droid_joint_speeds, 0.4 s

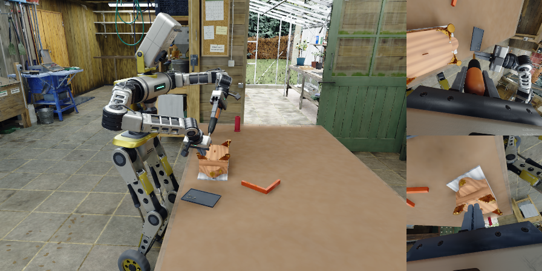R joints 76 65 -91 105 -64 55 -61, 424 -182 152, 3 64 -77, -100 5 0, 2. L joints 95 29 -89 99 -67 55 58, 432 -49 285, -3 -66 -75, -9 -74 66, 34. Torso joints 413. Base. Camera 850 -1301 646, -34 88 -32, 93 36 0

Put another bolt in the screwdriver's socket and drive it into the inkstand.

[0.00, 0.00, 0.00, 0.00, -0.01, -0.01, 0.00, 0.85, 0.00, 0.00, 0.00, 0.00, 0.00, 0.00, 0.00, 0.78, 0.000, 0.000, 0.000, 0.000]
